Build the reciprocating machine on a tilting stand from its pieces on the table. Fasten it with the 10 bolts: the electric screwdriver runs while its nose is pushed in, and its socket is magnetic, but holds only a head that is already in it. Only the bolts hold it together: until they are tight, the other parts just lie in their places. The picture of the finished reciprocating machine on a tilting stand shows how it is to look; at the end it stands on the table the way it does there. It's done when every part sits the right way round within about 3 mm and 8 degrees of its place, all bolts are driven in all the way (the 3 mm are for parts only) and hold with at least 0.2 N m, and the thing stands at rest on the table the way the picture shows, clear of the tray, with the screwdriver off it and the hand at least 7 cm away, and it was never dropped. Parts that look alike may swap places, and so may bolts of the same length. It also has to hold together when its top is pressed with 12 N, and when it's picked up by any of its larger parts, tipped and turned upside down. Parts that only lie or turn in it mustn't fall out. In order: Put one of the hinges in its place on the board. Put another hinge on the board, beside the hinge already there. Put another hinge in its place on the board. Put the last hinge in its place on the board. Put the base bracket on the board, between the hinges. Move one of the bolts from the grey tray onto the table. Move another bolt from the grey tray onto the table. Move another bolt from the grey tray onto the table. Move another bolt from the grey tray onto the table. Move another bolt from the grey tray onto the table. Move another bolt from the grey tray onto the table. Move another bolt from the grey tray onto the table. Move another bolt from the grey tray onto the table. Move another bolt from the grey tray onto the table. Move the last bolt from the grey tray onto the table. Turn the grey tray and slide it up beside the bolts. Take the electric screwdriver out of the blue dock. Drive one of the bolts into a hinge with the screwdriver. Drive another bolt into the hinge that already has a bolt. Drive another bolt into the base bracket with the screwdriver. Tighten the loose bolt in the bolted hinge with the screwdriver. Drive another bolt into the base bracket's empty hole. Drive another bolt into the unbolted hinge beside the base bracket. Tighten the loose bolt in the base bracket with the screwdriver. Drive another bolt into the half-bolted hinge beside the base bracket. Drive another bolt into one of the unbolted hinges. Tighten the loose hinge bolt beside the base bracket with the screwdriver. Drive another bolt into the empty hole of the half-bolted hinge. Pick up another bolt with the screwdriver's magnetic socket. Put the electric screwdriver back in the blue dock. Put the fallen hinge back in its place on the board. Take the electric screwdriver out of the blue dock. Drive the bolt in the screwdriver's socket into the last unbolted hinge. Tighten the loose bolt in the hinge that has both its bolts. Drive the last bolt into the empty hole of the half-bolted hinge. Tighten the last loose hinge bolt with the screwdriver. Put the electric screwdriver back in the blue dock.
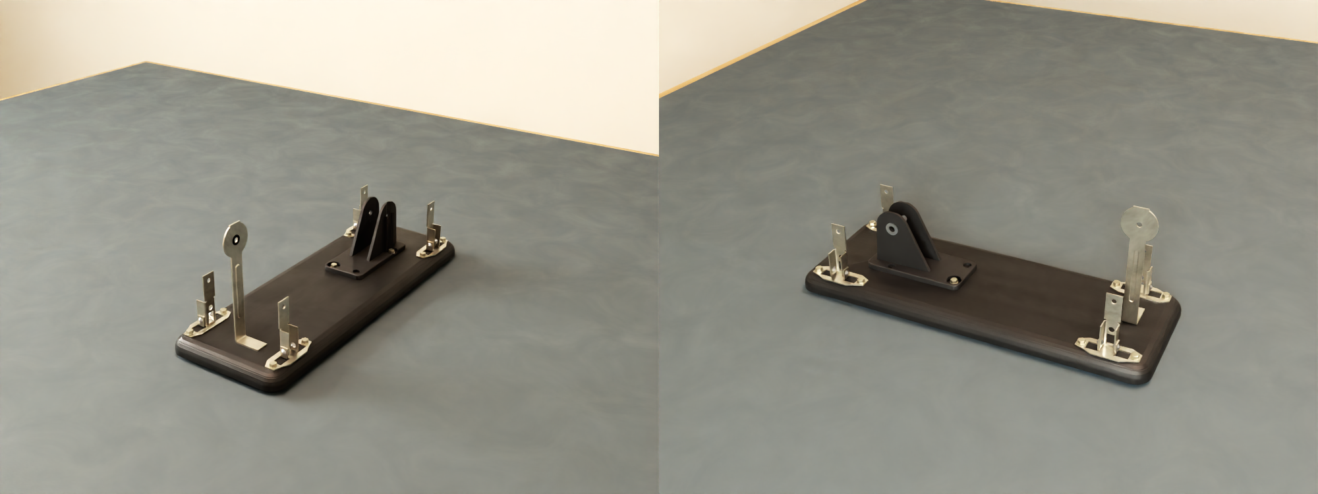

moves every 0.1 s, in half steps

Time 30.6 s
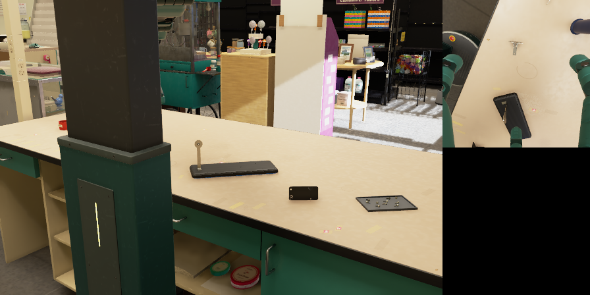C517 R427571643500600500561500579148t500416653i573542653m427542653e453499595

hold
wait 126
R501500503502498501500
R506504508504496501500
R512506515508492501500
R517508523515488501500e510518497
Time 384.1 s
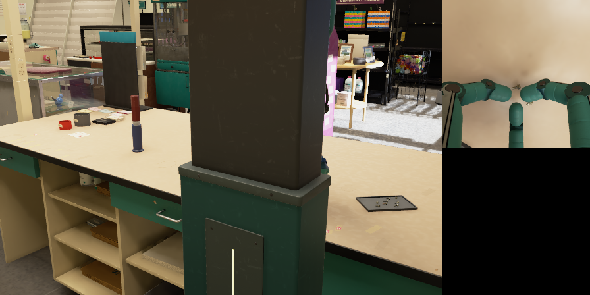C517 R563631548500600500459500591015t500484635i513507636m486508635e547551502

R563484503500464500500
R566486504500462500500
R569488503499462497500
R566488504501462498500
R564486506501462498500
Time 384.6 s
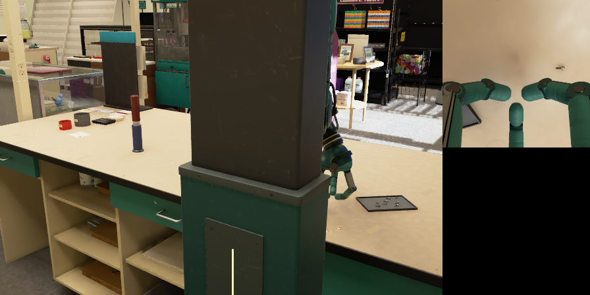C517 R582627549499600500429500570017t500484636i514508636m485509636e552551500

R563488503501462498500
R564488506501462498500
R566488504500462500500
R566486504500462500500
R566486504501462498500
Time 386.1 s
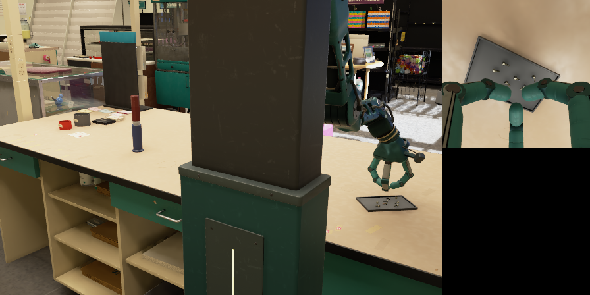C517 R620622552500600500400500499017t500484636i514508636m485509636e566549499

hold
hold
hold
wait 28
R500508500500498500500
R499524502500494500500
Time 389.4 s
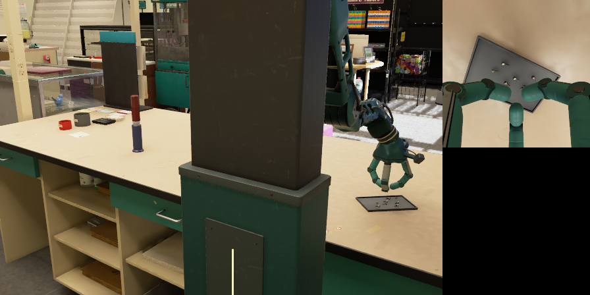C517 R620623552500600500400500498017t500484636i514508636m485509636e566549499

R501540503500492500500
R501550503500492500500
R502548501500492500500
R500540500
R500528500
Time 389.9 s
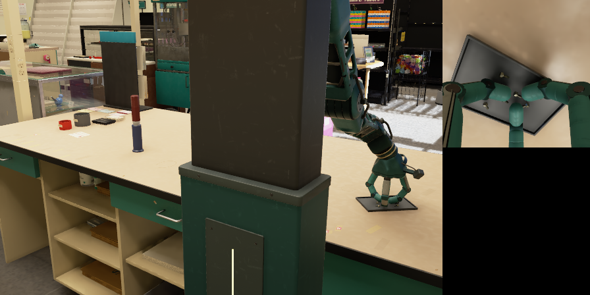C517 R621635552500600500400500492017t500484636i514508636m485509636e569546503

R498514499502498501500
Rt500499501
R498504499500500500500m500500501
Rt500501501i499500501m501500501
Rt500504501i497498501m504498501
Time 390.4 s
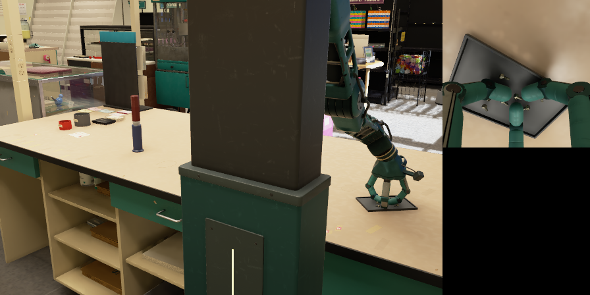C517 R621635552500600501400500491015t500485636i514508636m486508636e570545504

hold
Rt500504500i496498500m504498500
Rt500504500i496498500m504498500
Rt500504500i496498500m504498500
Rt500504501i496498501m504498501
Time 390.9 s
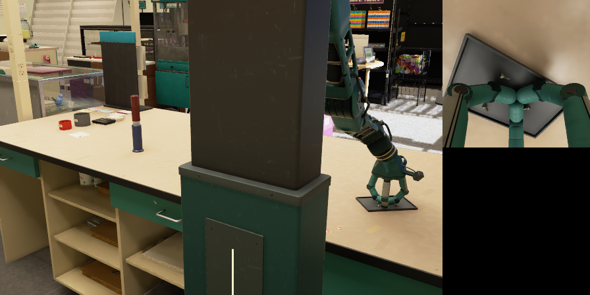C517 R621635552500600501400500491003t500491636i509505636m492505636e570545504

Rt500499500i500500501m500500501
Rt500501499i498499498m502499498
Rt500501498i497499497
Rt500503499i497498498m503498498
hold
hold
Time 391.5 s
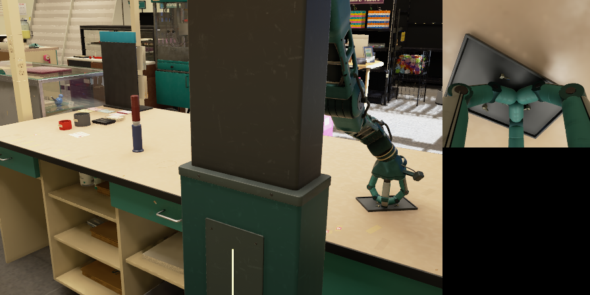C517 R621635552500600501400500491001t500492636i508505635m492505635e570545504

hold
hold
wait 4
Rt500502499
R499498497i496498498m504498498
R497480497501504503500t500503498i496497497m505497497
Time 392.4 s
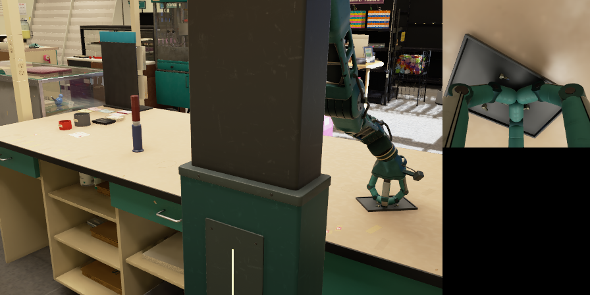C517 R620635552500600501400500491001t500492636i508504636m492504636e569545503

R492464497507512505500
R479468493517530512500
R470482489526546518500
R466490488529554521500m504497497
R465490490528556523500
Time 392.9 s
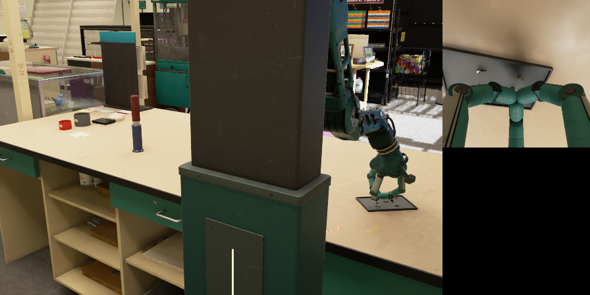C517 R614628550490597522404485525001t500492636i508504636m492504636e564552493

R465490490526556522500
R465490490524558521500
R464490489524558521500
R462490489522558523500i496497497
R461494490519558524500
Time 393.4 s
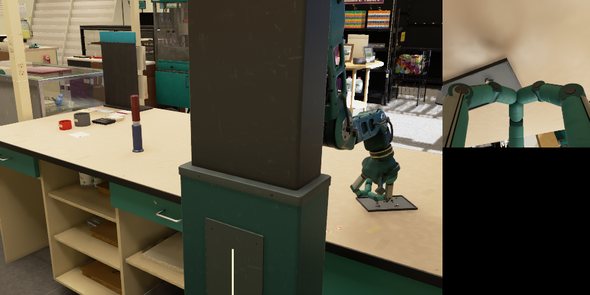C517 R605625549491588546431461561001t500492636i508504636m492504636e557557483

R463498491517560523500i496497497
R461500490515560522500i496497497
R461500490513560524500i496497497
R458500492508560524500i496497497
R458500492506562525500i496497497
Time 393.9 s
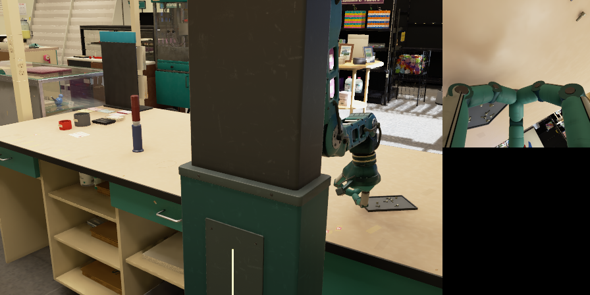C517 R593625546505581559489442580001t500492636i508504636m492504636e550559475

R460500492504562525500i496497497
R460500492501562526500i496497497
R460500494497560527500i496497497m504497497
R458500494495560526500i496497497m504497497
R458502494493560527500i496497497m504497497
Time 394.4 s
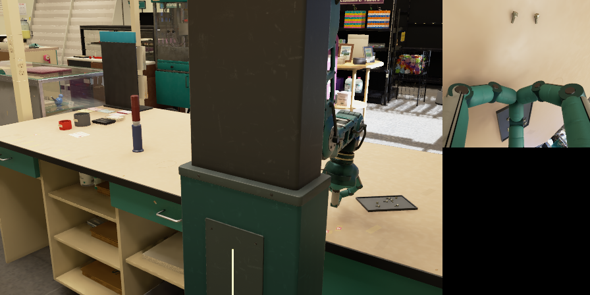C517 R584625544517583552541446573001t500492636i508504636m492504636e546559471

R458504494490560528500i496497497m504497497
R459508496484558528500i496497497m504497497
R457514495479554529500i496497497m504497497
R458518494477554530500i496497497m504497497
R458518494475554529500i496497497m504497497
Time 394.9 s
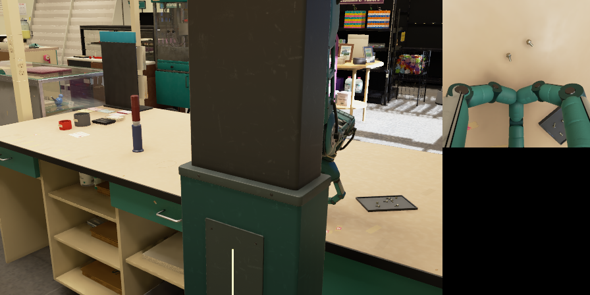C517 R571628542515596525588475541001t500492636i508504636m492504636e547559476

R458518494470550530500i496497497m504497497
R460518494469544527500i496497497m504497497
R470518496475534523500i496497497m504497497
R480518497484524516500i496497497m504497497
R491522497491512507500i496497497m504497497
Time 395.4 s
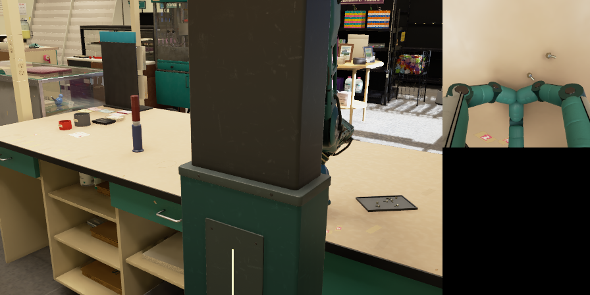C517 R562633540500600500599500513001t500492636i508504636m492504636e551557484

R497524497497504503500i496497497m504497497
R500514500i496497497m504497497
Ri496497497m504497497
R500502500i496497497m504497497
Ri496497497m504497497
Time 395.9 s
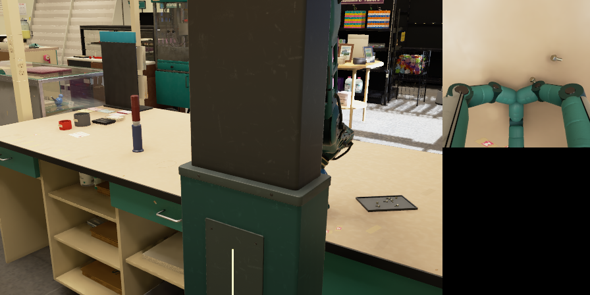C517 R562636540500600500599500512000t500492636i508504636m493504636e552556486

Ri496497497m504497497
Ri496497497m504497497
Ri496497497m504497497
Ri496497497m504497497
Ri496497497m504497497
Ri496497497m504497497
Ri496497497m504497497
Ri496497498
Ri496497498
Ri496497497m504497497
Ri496496497m504497497
Ri496496497m504497497
Ri496496497m504497497
Ri496496497m504497497
Ri496496497m504497497
Ri496496497m504497497
Ri496496497m504497497
Ri496496497m504497497
Ri496496497m504497497
Ri496496497m504497497
Ri496496497m504497497
Ri496496497m504497497
Ri496496497m504497497
Ri497496497m504497497
Ri497496497m503497497
Ri497496497m503497497
Ri496496498m503497498
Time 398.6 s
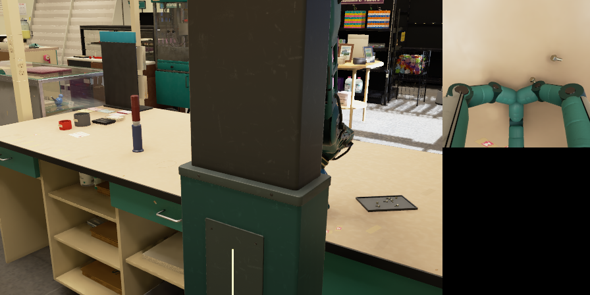C517 R562636540500600500599500512000t500492636i508504635m492504635e552556486

Rt500503498i497496498m504497498
Ri497496498m504497498
Ri497496497m504497497
Ri497496497m503497497
Rt500502499i498498499m502498499
Rt500500501i499500500m500500501
Rt500499500i501500500m499500500
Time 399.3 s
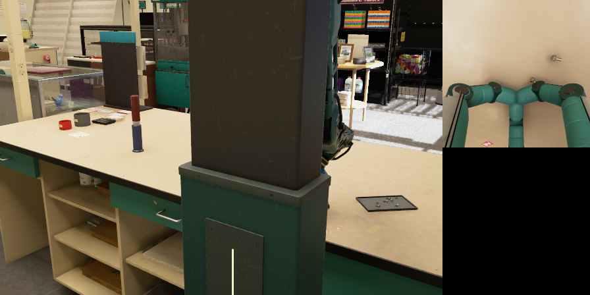C517 R562636540500600500599500512001t500492636i508505636m492504636e552556486

Rt500498500i502501500m498501500
Rt500497500i502501500m498501500
Rt500496500i503502500m497502500
Rt500495500i504502500m496503500
Ri504502500m495503500
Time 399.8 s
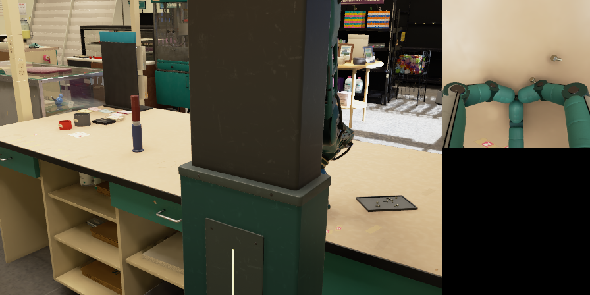C517 R562636540500600500599500513008t500488635i511506635m490506635e552556486

Rt500497501i504502501m496502501
Rt500498501i501501501m498501501
R502490501500502500500m500500501
R506468502500504500500
R517460506500514500500
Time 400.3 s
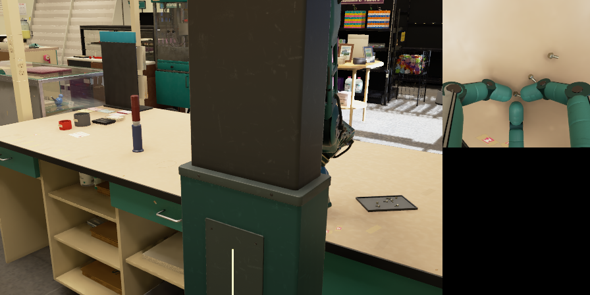C517 R562633540500600500599500511014t500485636i513508636m487508636e552557485

R532472511502526501500t500501500
R543484515501534503500
R549486517501538503500
R549486517502540501500
R548486515502540501500
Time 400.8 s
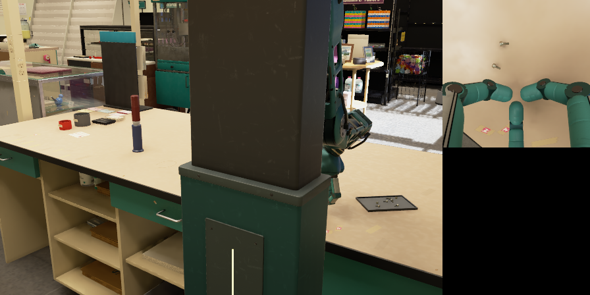C517 R573627544498600501598502481013t500486636i513508636m487507636e556556486

R548484515502538501500
R550484515502538501500
R548486515502538501500
R548488515502538501500
R547486517502538501500
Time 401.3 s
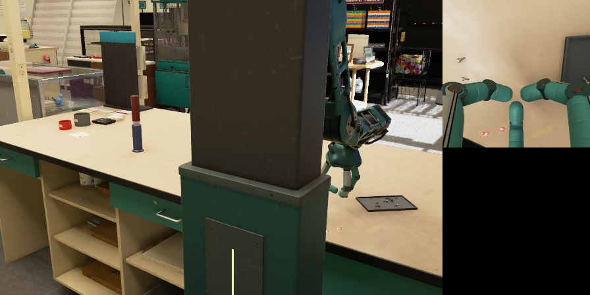C517 R586623548498600503585503447013t500486636i513508636m487507636e561555487

R547484517502540501500
R548486515502540501500
R548486515502538501500
R547486517502538501500
R547486517502538501500
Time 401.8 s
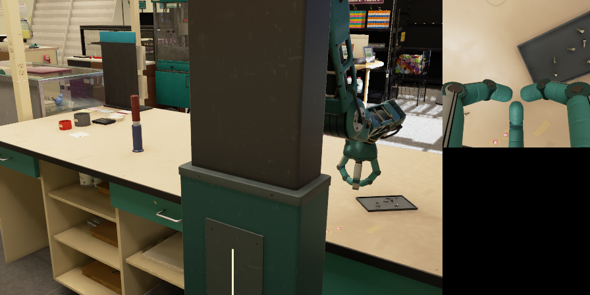C517 R599620552498600505560505420013t500486636i513508636m487507636e565553489

R547486517502538501500
R548486515502538501500
R548486515502538501500
R549484517502538501500
R547486517502538501500
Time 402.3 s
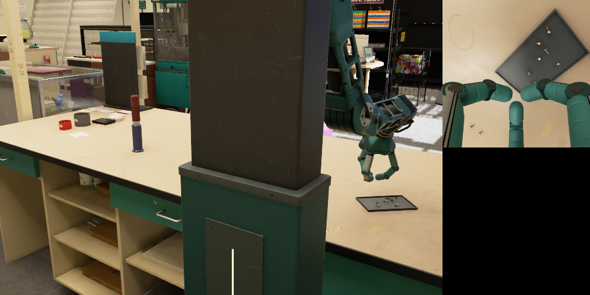C517 R612616557498600507529507404013t500486636i513508636m487507636e570551491

R547486517502538501500
R546488514502538501500
R547486517502538501500
R540488514500534500500
R532490511501526498500
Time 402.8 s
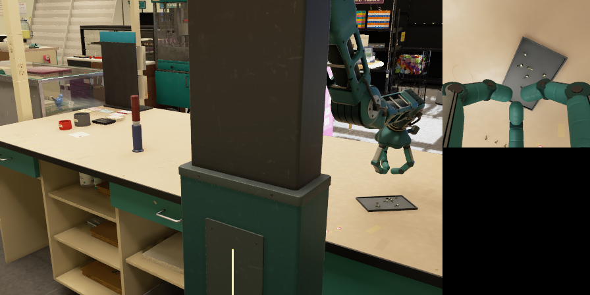C517 R623613561499600508497508400013t500486636i513508636m487507636e575547495

R519494507501516498500
hold
R502498501500502500500
hold
hold
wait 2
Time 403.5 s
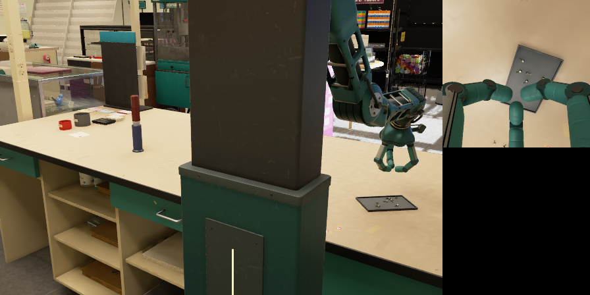C517 R627611562501600509487509401013t500486636i513508636m487507636e576546496

hold
R500502500
R500510500e500510500
R500522500e500524500
R500534500e499536497
R500534500e498536499
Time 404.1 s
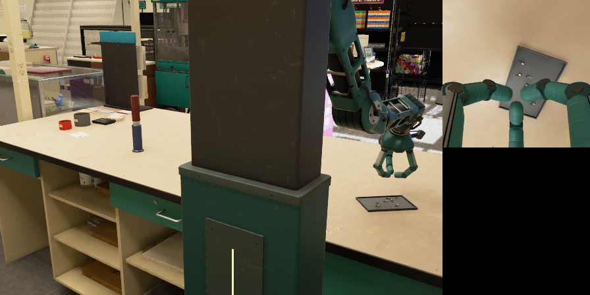C517 R627617562501600509487509401013t500486636i513508636m487507636e576551496

R500524500
hold
hold
hold
hold
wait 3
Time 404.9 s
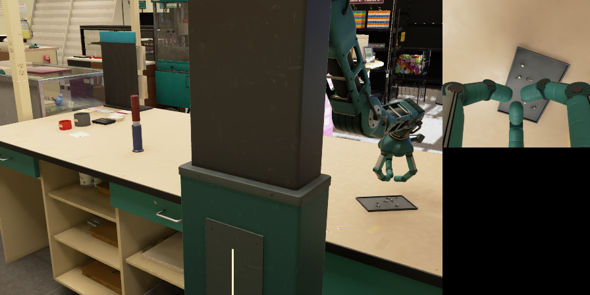C517 R627619562501600509487509401013t500486636i513508636m487507636e576553496

hold
hold
R500508500
R498520499
R500518500
hold
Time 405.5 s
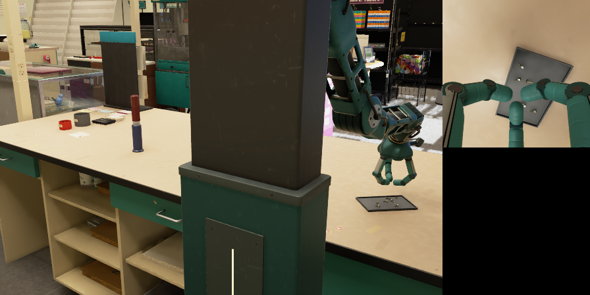C517 R627622562501600508487508401013t500486636i513508636m487507636e576553496

R500500500
hold
hold
hold
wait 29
R500512500501504498500
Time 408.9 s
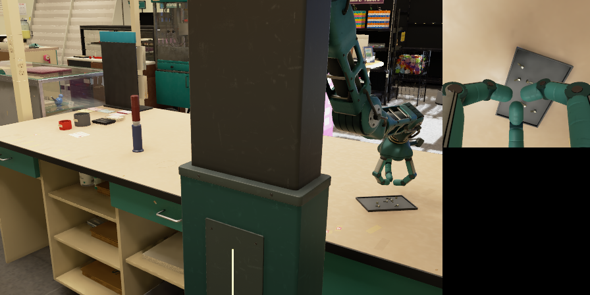C517 R627622562501600509487509401013t500486636i513508636m487507636e576553496

R498528499499512497500
R497542497499518497500
R498546495499520496500
R497546497499516496500
R498540499499508497500
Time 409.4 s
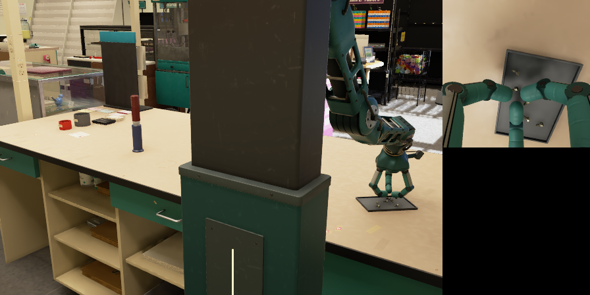C517 R626631561504600508474508404013t500486636i513508636m487507636e575553497

R502526501
R502512501500502500500
Rt500503501i497498500m502499501
Rm503498501
Rt500504501i496498501
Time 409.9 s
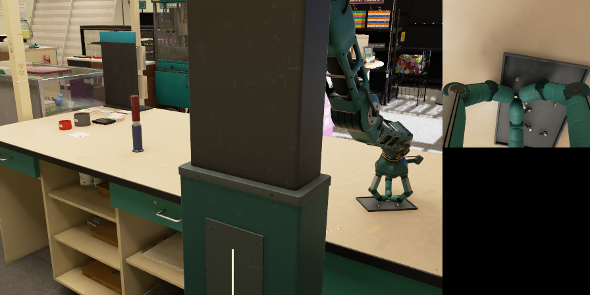C517 R627635561505600507471509405008t500489636i511506636m489506635e576552498

Rt500504501i496498501m503498502
Rt500504501m503498502
Rt500499500i500500501m501500501
Rt500501498i498499498m501499498
Rt500502497i497498497m502499497
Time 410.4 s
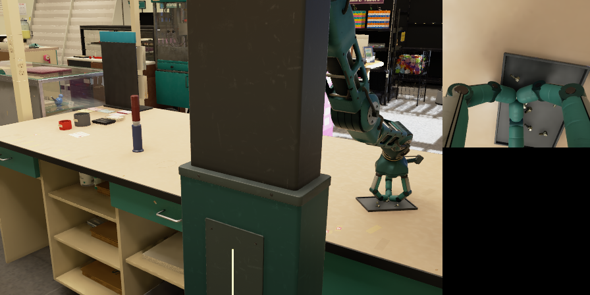C517 R627635562505600507471509405002t500491636i508505636m492505636e576552498

R499506497m502499498
Rt500502499i498499499m502499499
hold
hold
hold
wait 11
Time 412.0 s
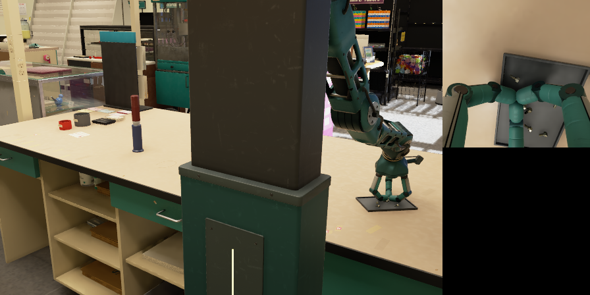C517 R627635561505600507471508405002t500491636i508504635m492505635e576552498

R498498499t500503499m503498499
R498478499t500503498i497498498m503497498
R498456499499496497500t500504498m504497498
R490448499493482491500m504497497
R479456499486468486500
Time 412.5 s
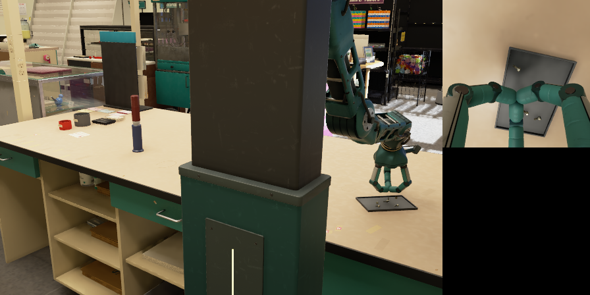C517 R625627561509600504480506402001t500492636i508504636m491505635e572555495

R472476501479456482500t500503498m504497497
R470494502475448476500m504497497
R467502503473444475500m504497497
R468502501475442476500m504497497
R466500499476440477500m504496497
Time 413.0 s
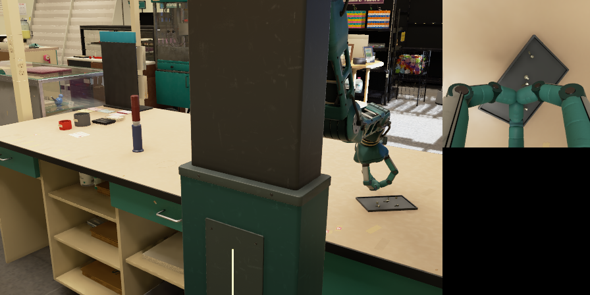C517 R618625561532595492528483406001t500492636i508504636m491505635e566557496

R465502498476440479500m504496497
R466502499478440479500m504496497
R468500499478442479500m504496497
R466502499477440481500m504496497
R466500499479438482500m504496497
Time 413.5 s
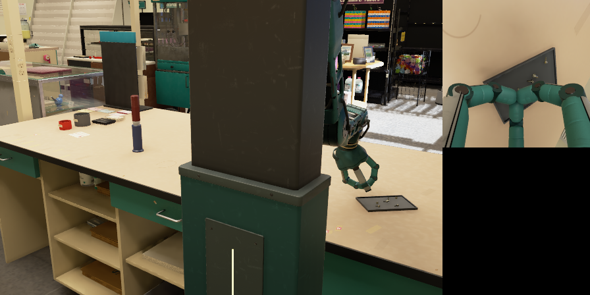C517 R609625561553585498568456440001t500492636i508504636m492505636e559559495

R467502497480438484500m504496496
R467502497479440486500m504496497
R467502497479440486500t500502499i498499498m503497497
R469500498479438486500i497499498m503497497
R467500497479438488500i497498498m503497497
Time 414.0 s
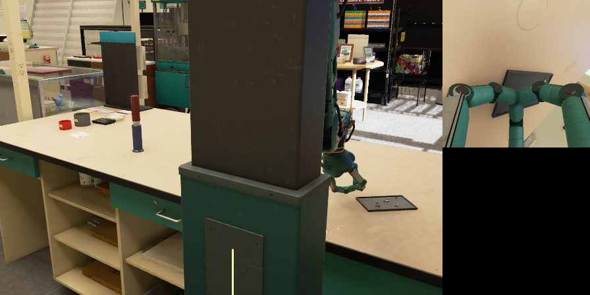C517 R601625560560579514580441488000t500492636i508504635m492504635e553562490

R466500499478436490500t500503498i496498498m504497497
R469500498477438492500m503497498
R469500498477438494500m503497498
R469500498477438494500m503497498
R469500498476436496500m503497498
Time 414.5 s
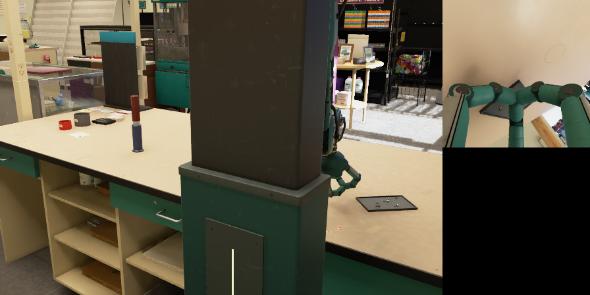C517 R591625560551579533562439550000t500493636i507504635m493504634e551563488

R469500498475438498500t500502499i498499499m502498499
R469500498475438500500m502498499
R468498499472438501500m502498499
R468498501471438503500m502498499
R468500501471440505500m501498499
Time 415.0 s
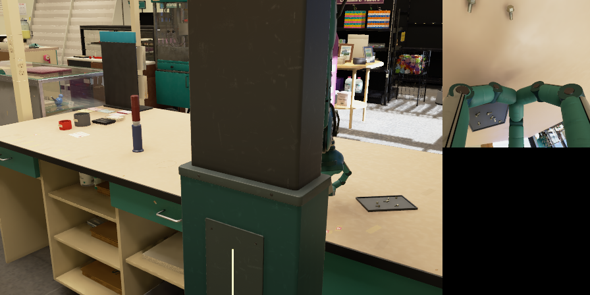C517 R582625560529588536520457588000t500492636i507504636m493504635e550562491

R466500501471440505500m501498499
R466498501473440503500m501498499
R466500501476438502500t500503498m501498499
R466500501476438502500m501498499
R466500501473440503500m501498499
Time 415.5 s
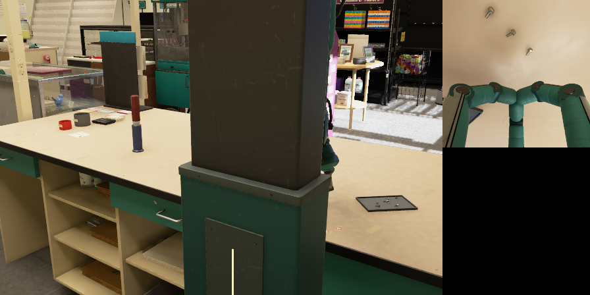C517 R573625559509597524468480592000t500493636i507504636m493504635e549560496

R465506503466444507500m501498499
R471518505461456507500m501498499
R481538506468478506500m501498499
R492550504480496503500m501498499
R498544499m501498499e507478541
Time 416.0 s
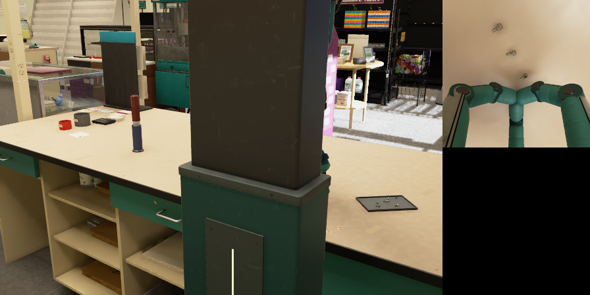C517 R567633559500600500446500584000t500493636i507504636m493504635e549551513

R501532498m501498499
R501516496m501498499
Rm501498499
Rm501498499
Rm501498499
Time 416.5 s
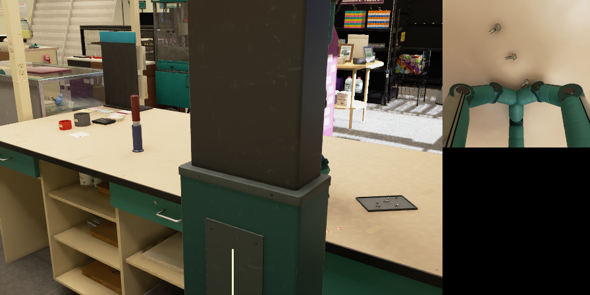C517 R567636559500600500446500584000t500493636i507504635m493504634e549550515

Rm501498499
Rm501497499
Rm501497499
Rm501497499
Rm501497499
Rm501497499
Rm501497499
Rm501497499
